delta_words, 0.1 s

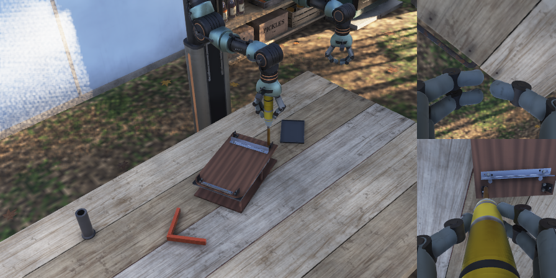R 135 1021 1384, 0 100 2, -86 -1 50, 23, tips 0 -22 144, 12 20 147, -12 18 146. L 487 1111 1845, 0 100 0, -97 0 22, 6, tips 0 12 129, 12 -11 130, -12 -11 131. Base. Camera 2012, -5 63 78, 100 8 0

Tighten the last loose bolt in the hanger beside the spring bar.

R down 3 tipaway 0 close 15t500525489i500477491m500480492 L away 1 open 1t500500500i500500500m500500500 B500500500
